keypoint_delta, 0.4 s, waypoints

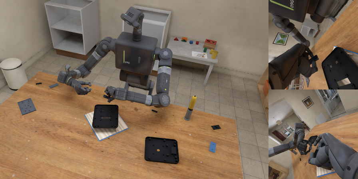R -224 896 1054, 97 21 15, 17 -6 -98, 15, tips 17 26 107, 17 69 108, 6 43 74, -10 40 66, -21 39 60. L -113 961 1027, -53 84 11, 3 14 -99, 6, tips 18 -32 106, 18 -61 108, 7 -45 63, -10 -43 56, -22 -42 51. Base. Camera 1126, 5 65 76, 100 -7 0

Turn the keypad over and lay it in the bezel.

R499433496448596515463590511t500500500i500500500m500500500r500500500l500500500 L474513501549523495549527484t500498498i501506497m500500500r500500500l501500501 B500500500
